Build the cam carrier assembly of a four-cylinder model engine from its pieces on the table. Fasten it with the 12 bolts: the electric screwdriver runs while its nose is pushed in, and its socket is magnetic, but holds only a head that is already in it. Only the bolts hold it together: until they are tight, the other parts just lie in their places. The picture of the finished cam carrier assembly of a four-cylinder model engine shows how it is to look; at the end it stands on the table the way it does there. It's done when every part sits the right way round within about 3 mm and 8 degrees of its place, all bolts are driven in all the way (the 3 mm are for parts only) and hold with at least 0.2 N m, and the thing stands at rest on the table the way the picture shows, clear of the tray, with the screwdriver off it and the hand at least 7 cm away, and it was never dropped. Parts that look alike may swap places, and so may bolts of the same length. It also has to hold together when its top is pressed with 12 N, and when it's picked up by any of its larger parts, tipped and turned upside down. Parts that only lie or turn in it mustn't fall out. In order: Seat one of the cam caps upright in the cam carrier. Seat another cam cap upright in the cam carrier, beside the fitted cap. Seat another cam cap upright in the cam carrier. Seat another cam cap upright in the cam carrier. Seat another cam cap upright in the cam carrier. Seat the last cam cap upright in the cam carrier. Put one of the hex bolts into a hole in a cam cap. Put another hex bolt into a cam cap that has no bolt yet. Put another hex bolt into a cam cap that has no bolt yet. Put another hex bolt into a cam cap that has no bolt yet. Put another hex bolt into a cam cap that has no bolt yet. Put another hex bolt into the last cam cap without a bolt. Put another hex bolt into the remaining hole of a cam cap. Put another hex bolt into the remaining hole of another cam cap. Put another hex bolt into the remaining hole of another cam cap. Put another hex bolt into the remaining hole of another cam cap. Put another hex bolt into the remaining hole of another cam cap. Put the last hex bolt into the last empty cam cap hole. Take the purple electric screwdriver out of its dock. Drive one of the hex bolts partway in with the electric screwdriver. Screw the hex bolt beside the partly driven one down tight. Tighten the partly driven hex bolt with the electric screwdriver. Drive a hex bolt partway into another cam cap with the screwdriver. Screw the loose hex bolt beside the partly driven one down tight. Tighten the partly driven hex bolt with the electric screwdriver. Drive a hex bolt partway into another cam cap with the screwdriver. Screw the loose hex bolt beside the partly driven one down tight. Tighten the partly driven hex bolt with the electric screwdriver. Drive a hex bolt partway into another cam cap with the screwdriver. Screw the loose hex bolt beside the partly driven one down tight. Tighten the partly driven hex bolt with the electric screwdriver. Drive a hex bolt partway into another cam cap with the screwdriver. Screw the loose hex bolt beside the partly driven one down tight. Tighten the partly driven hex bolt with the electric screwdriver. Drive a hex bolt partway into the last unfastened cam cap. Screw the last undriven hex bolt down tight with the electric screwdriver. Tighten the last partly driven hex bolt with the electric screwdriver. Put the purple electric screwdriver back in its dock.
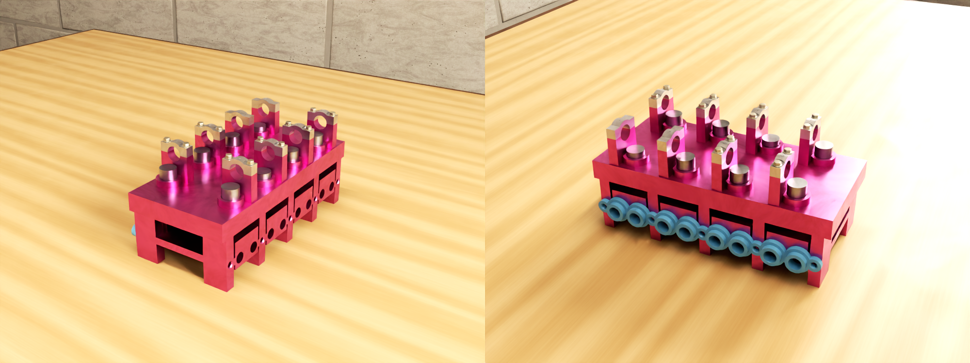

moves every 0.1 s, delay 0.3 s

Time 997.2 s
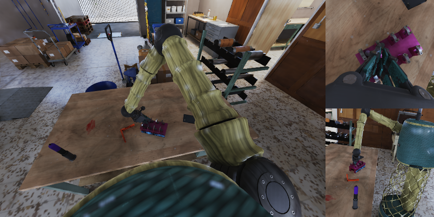C546 R471683388546585528552500414006e509533377 E473547

R499502500
hold
R500501500
hold
R500501500
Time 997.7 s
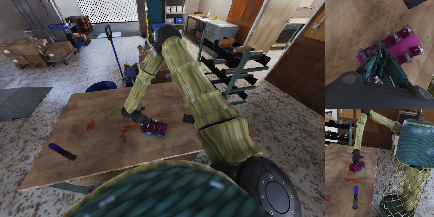C546 R471684388546584528552500414006e508534377 E473547

hold
R500501499
hold
R500501500
hold
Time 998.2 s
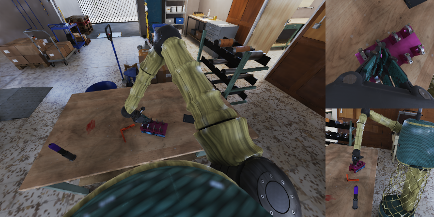C546 R471685389546584528552500414006e508534377 E473547

R500502500
hold
R500500500
hold
hold
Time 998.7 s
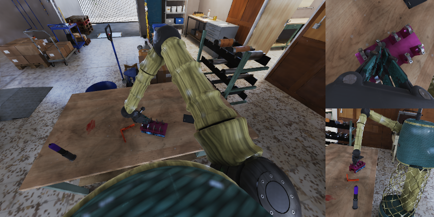C546 R471685389546584528552500414006e508534377 E473547

hold
hold
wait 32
R501501499
hold
hold
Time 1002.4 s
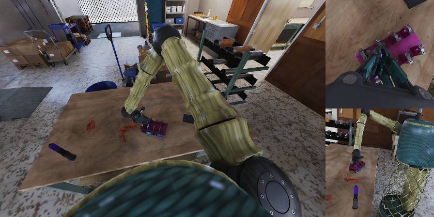C546 R471685389546584528552500414006e508534377 E473547

hold
R501501500
hold
hold
R500501499
